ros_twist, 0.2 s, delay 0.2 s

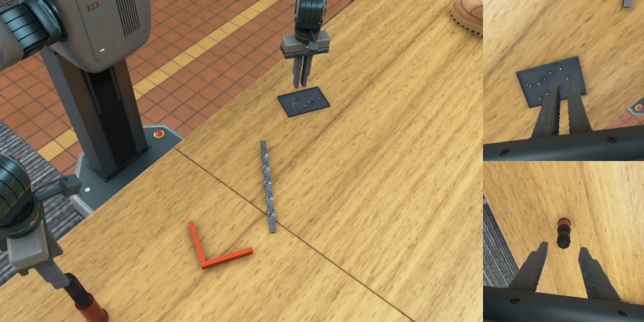R 598 -528 286, -1 0 -100, 90 -44 -1, 52. L 542 320 104, 0 0 -100, -59 -81 0, 12. Base. Camera 1058 -569 1020, -39 47 -79, 76 65 0

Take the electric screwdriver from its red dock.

right_twist: {linear: {x: 0.000, y: 0.000, z: 0.000}, angular: {x: 0.00, y: 0.00, z: 0.00}}
right_gripper: {position: 0.052}
left_twist: {linear: {x: -0.013, y: 0.041, z: -0.035}, angular: {x: 0.01, y: 0.00, z: 0.03}}
left_gripper: {position: 0.012}
cmd_vel: {linear: {x: 0.000, y: 0.000}, angular: {z: 0.00}}
